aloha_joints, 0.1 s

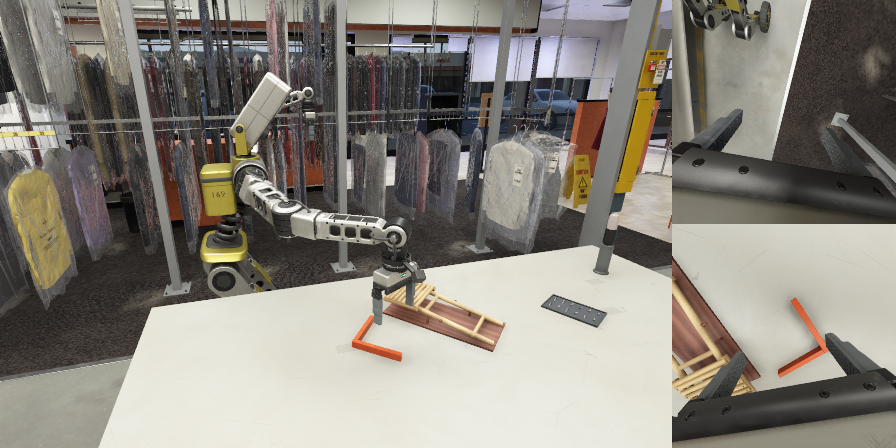R joints 66 77 -61 44 82 -90 29, 363 -683 109, 1 0 -100, -89 -46 -1, 110. L joints -6 127 23 81 126 -107 7, 359 439 417, 0 0 -100, -1 100 0, 110. Torso joints 351. Base. Camera 34 -1433 630, 22 92 -34, 97 -24 -2
[-0.113, 2.224, 0.402, 1.412, 2.204, -1.876, 0.122, 1.00, 1.152, 1.336, -1.057, 0.774, 1.432, -1.576, 0.509, 1.00, 0.351, 0.000, 0.000, 0.000]

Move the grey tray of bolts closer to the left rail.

[-0.120, 2.227, 0.403, 1.408, 2.206, -1.874, 0.121, 1.00, 1.154, 1.330, -1.058, 0.767, 1.428, -1.576, 0.506, 1.00, 0.351, 0.016, 0.000, 0.000]
